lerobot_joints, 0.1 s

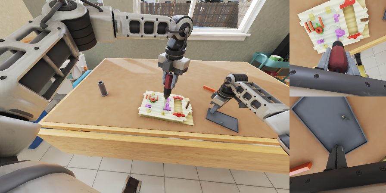R joints 67 19 -56 44 -124 91 144, 598 -228 15, 0 0 -100, -81 59 0, 2. L joints 110 15 -105 75 -69 86 32, 501 48 206, 1 -1 -100, -42 -91 0, 34. Torso joints 337. Base. Head 20 42. Camera 118 28 457, 70 25 -67, 34 -94 0
{"right_j1.pos": 67.0, "right_j2.pos": 18.6, "right_j3.pos": -55.6, "right_j4.pos": 43.7, "right_j5.pos": -123.9, "right_j6.pos": 91.3, "right_j7.pos": 144.2, "right_grip.pos": 2, "left_j1.pos": 110.1, "left_j2.pos": 14.9, "left_j3.pos": -105.0, "left_j4.pos": 75.1, "left_j5.pos": -69.1, "left_j6.pos": 85.6, "left_j7.pos": 32.0, "left_grip.pos": 31, "t1.pos": 336.5, "forward.pos": 0.0, "left.pos": 0.0, "turn_left.pos": 0.0, "pan.pos": 19.6, "tilt.pos": 41.9}

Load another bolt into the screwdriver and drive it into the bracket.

{"right_j1.pos": 67.0, "right_j2.pos": 18.5, "right_j3.pos": -55.6, "right_j4.pos": 43.4, "right_j5.pos": -124.0, "right_j6.pos": 91.2, "right_j7.pos": 144.1, "right_grip.pos": 0, "left_j1.pos": 109.8, "left_j2.pos": 14.9, "left_j3.pos": -105.1, "left_j4.pos": 75.1, "left_j5.pos": -69.2, "left_j6.pos": 85.3, "left_j7.pos": 31.9, "left_grip.pos": 0, "t1.pos": 336.3, "forward.pos": 0.0, "left.pos": 0.1, "turn_left.pos": 0.0, "pan.pos": 19.6, "tilt.pos": 41.9}
